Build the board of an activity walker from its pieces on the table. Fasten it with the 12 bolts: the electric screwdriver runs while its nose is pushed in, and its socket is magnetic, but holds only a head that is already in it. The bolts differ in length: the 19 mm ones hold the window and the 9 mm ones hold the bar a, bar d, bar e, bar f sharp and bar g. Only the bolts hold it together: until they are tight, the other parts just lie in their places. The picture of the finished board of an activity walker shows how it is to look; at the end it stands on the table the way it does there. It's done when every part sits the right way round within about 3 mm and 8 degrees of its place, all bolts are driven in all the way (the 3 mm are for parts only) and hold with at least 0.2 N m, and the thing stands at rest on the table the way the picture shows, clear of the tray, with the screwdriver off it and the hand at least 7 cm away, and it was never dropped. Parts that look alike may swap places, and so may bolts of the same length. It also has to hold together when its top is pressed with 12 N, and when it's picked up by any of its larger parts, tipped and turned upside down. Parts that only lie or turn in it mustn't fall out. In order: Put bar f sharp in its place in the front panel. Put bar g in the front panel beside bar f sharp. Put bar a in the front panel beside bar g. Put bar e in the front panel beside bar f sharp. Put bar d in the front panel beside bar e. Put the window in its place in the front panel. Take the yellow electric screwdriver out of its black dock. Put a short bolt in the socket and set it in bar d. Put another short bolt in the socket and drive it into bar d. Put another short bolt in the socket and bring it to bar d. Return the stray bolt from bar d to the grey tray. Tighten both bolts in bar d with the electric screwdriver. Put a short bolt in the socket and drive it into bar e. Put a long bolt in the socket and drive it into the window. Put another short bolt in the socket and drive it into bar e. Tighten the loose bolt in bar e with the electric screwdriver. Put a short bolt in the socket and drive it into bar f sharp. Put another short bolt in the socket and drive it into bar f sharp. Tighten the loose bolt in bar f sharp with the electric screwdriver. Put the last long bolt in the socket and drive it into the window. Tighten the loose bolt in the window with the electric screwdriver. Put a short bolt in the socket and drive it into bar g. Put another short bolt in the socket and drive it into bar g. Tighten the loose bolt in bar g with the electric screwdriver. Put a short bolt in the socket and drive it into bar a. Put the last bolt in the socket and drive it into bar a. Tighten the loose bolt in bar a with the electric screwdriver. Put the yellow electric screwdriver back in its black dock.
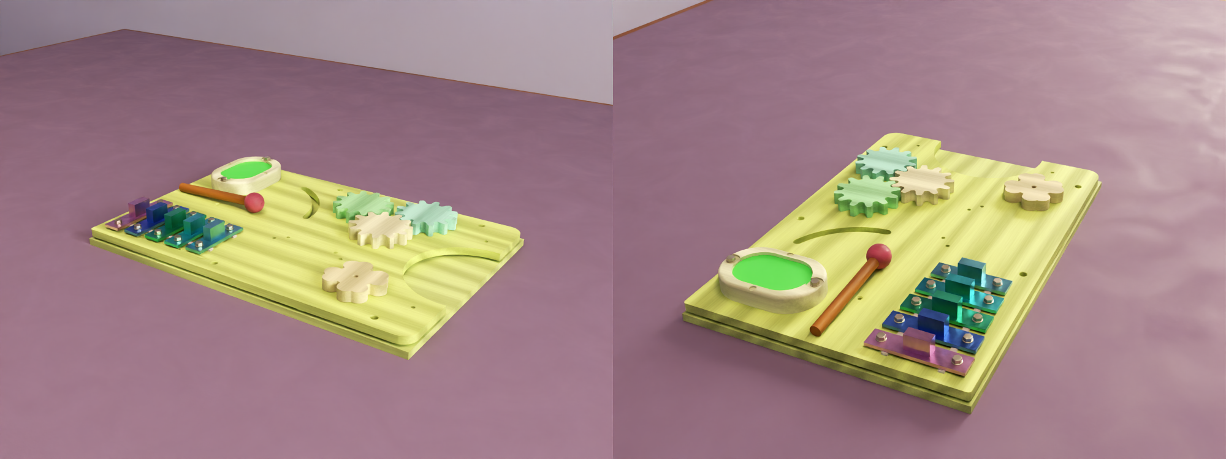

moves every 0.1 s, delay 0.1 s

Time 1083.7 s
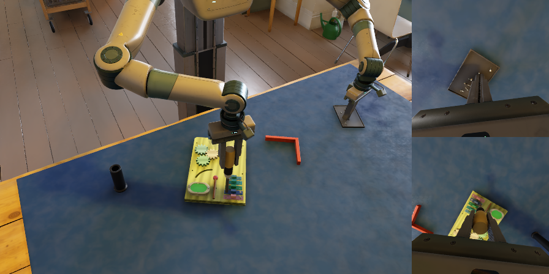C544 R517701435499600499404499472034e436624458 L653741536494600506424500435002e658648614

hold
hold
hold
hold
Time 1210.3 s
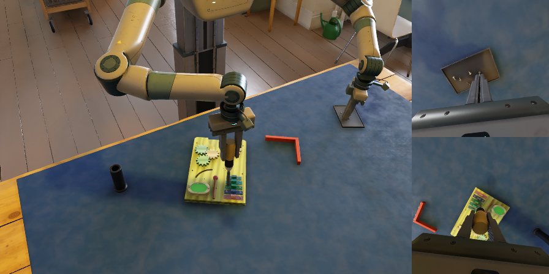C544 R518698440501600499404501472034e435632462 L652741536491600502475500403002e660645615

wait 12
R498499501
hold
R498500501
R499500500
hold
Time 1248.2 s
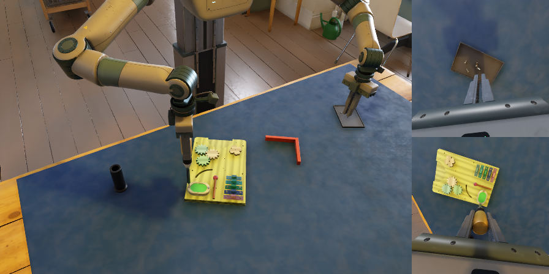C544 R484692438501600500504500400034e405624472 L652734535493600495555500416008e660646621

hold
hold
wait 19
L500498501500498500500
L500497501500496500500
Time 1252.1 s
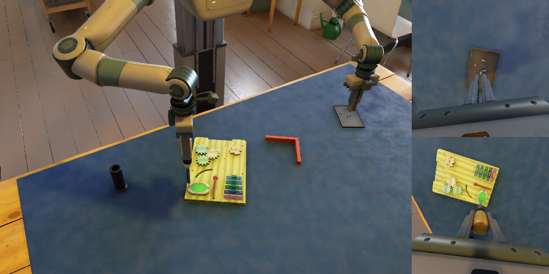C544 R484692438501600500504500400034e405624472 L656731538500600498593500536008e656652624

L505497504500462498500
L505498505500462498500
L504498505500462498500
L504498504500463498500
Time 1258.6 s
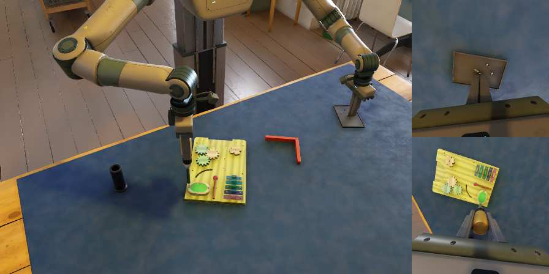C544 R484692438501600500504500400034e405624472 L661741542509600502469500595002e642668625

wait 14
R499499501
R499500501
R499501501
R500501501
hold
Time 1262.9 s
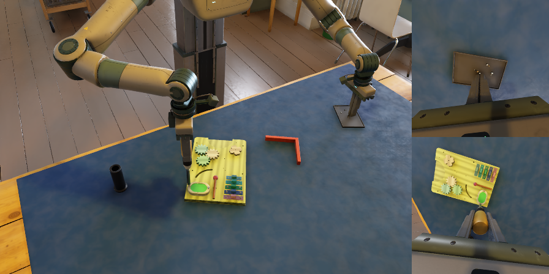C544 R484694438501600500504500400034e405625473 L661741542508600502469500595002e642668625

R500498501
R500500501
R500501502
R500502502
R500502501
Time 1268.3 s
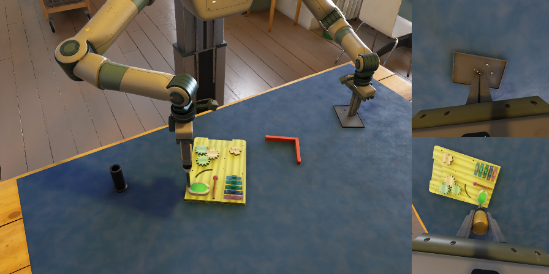C544 R484698438501600500504500400034e405627473 L661741543508600502469501595002e642668625

hold
hold
R499504501
hold
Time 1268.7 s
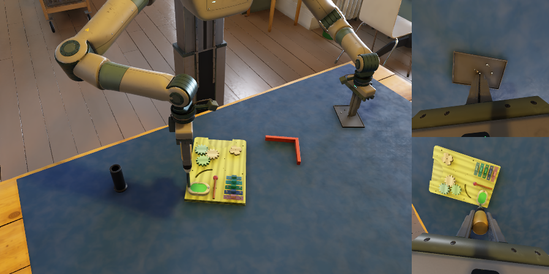C544 R484698438501600500504500400034e405627473 L661741543508600502469501595002e642668625

hold
R500504501
hold
hold
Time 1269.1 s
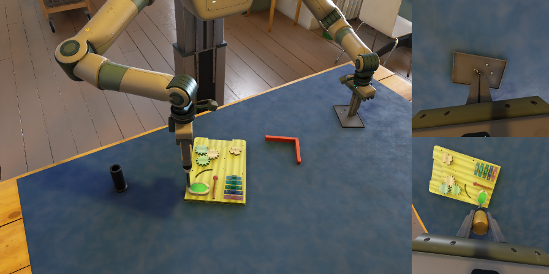C544 R484698438501600500504500400034e405627473 L661741543508600502469501595002e642668625

R499504501
hold
hold
hold
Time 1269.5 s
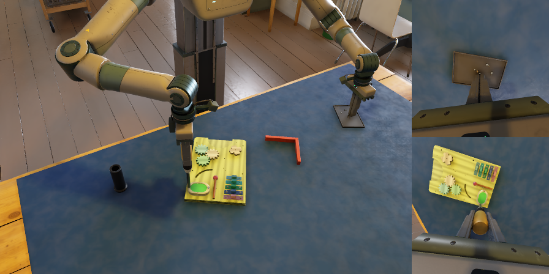C544 R484699438501600500504500400034e405627473 L662741543508600502469501595002e642668625

hold
R499504501
hold
hold
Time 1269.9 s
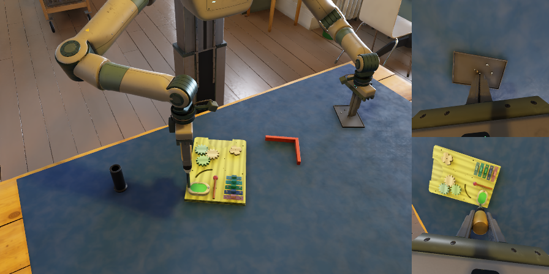C544 R484699438501600500504500400034e405627473 L661741543508600502469501595002e642668625

hold
R499504501
hold
hold
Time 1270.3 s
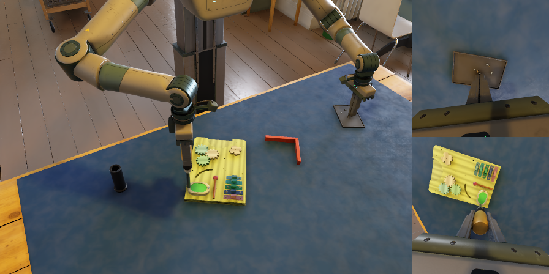C544 R484699438501600500504500400034e405627473 L661741543508600502469501595002e642668625

R499504501
hold
hold
R500504501
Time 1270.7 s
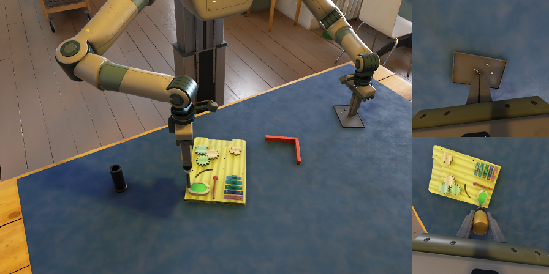C544 R484699438501600500504500400034e405627473 L662741543508600502469501595002e642668625

hold
hold
R499504501
hold
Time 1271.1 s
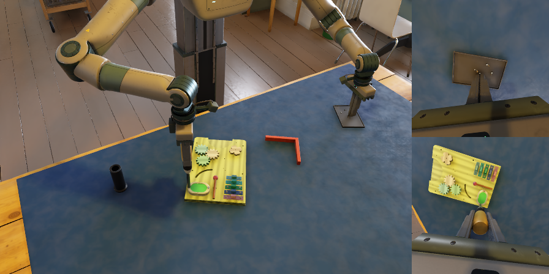C544 R484699438501600500504500400034e406627473 L661741543508600502469501595002e642668625

hold
hold
R499504501
hold
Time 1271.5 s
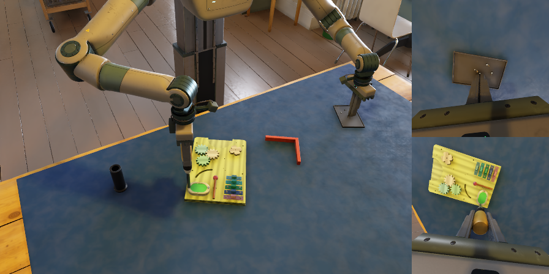C544 R484699438501600500505500400034e405627473 L661741543508600502469501595002e642668625

hold
hold
hold
hold
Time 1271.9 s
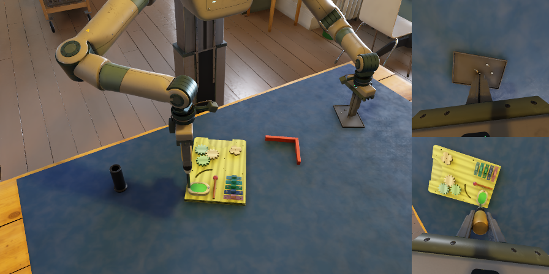C544 R484699438501600500504500400034e405627473 L662741543508600502469501595002e642668625

hold
R499505501
hold
R499504501
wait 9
Re503519506
hold
hold
hold
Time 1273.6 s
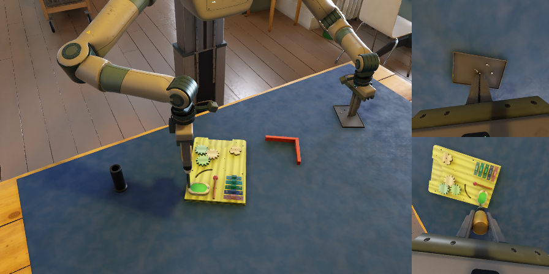C544 R484699438501600500504500400034e406631474 L661741543508600502469501595002e642668625

hold
hold
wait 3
R499502500501500500500
R499499497502500500500
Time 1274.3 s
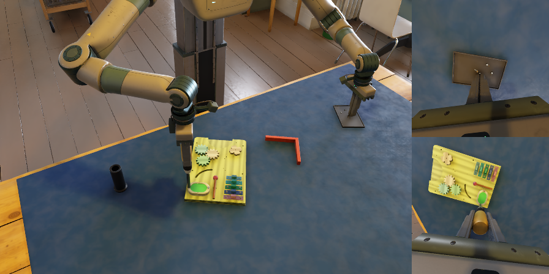C544 R484699438501600500504500400034e406632475 L662741543508600502469501595002e642668625

R499499494505500499500
R498499491508500499500
R498501488510500499500
R498502486512500499500
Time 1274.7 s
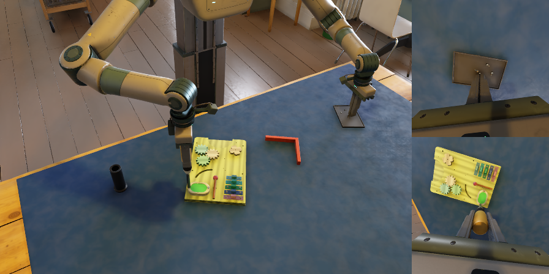C544 R484699436502600505504505400034e407631474 L661741542508600502469501595002e642668625

R498503485513500499500
R497504484513500499500
R498505484513500499500
R498506484514500499500
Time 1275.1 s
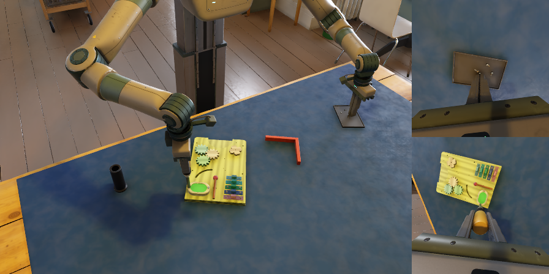C544 R483699431503598520504520402034e413632470 L661741542509600502469500595002e642668625

R498507484514500499500
R498507485513500499500
R498506487512500499500
R499505489510499499500
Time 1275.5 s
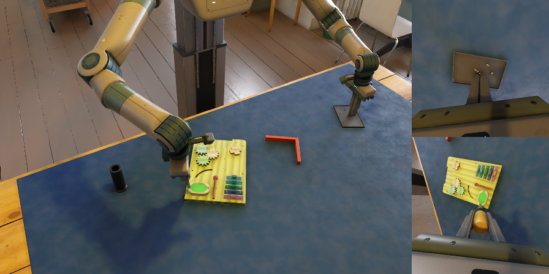C544 R482701425505593536504536407034e423633466 L661741542509600502469500595002e642668625

R499502493507499500500
R499500496505499500500
R499496499
R499491500501500500500e505492496
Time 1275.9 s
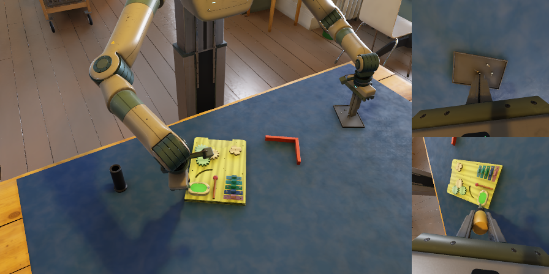C544 R482702422506589545505545411034e431633463 L661741542508600502469500595002e642668625

R500485501
R502482503499500500500e496486496
R511479509492500501500
R520478517485500502500
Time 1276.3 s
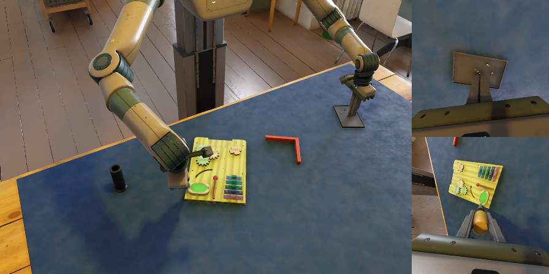C544 R482699421505589546505545411034e431630462 L661741542509600502469500595002e642668625

R529480525478500502500
R535484531474500502500
R537490534474500501500
R537495533475500501500
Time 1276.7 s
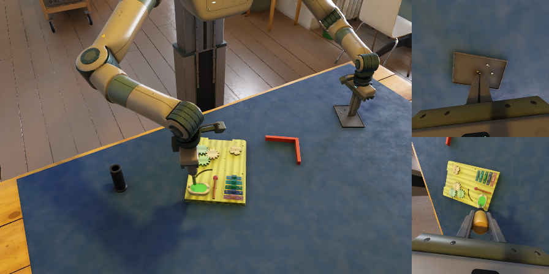C544 R490693427502597525504525403034e422628464 L661741542508600502469500595002e642668625

R529500526481500500500
R519503516488500500500
R509505508
R503504503
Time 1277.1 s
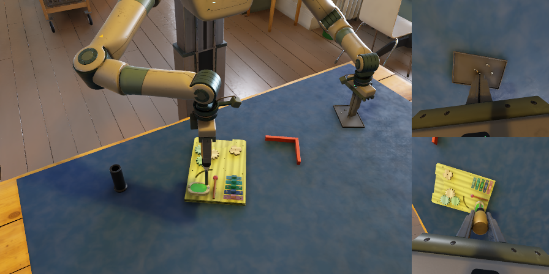C544 R500693436501600501504501400034e420629466 L662741543508600502469500595002e642668625

hold
R500501501
R500501501
R500501501
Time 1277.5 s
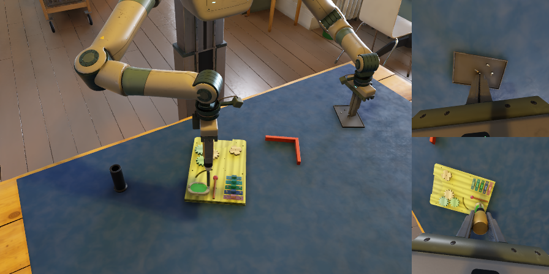C544 R501694437501600500504500400034e420630466 L661741542508600502469500595002e642668625

R499501501
hold
R499500501
hold
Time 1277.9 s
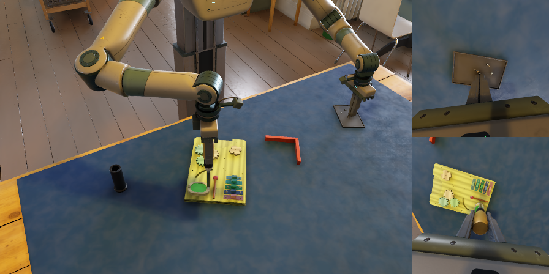C544 R501695437501600500504500400034e420631466 L661741542508600502469500595002e642668625

hold
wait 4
R499498501499500500500
hold
hold
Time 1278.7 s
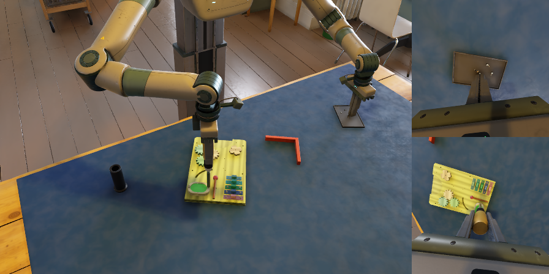C544 R501695437501600500504500400034e420631466 L661741542508600502469500595002e642668625

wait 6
R499499500
hold
hold
R499499501
R499500501
